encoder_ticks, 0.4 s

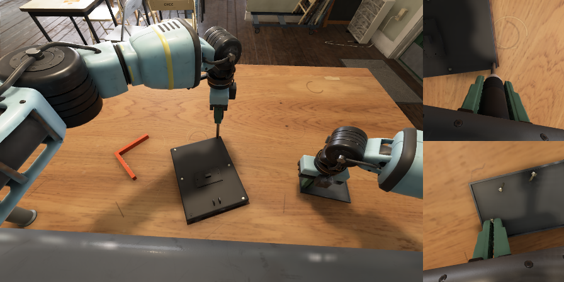R joints 93 58 -93 113 -110 75 68, 421 -289 15, -1 -1 -100, -18 -98 1, 4. L joints 115 4 -96 63 -88 85 -32, 580 3 149, 0 0 -100, 100 0 0, 31. Torso joints 419. Base. Head 3 54. Camera 179 4 557, 59 3 -81, 5 -100 0
3102,2713,993,3335,796,2902,2819,4,3353,2097,956,2761,1048,3011,1688,31,419,0,0,2048,2081,2661

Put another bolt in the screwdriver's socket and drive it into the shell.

3101,2712,993,3333,795,2900,2818,1,3351,2098,955,2762,1047,3008,1688,1,418,0,0,2048,2081,2661
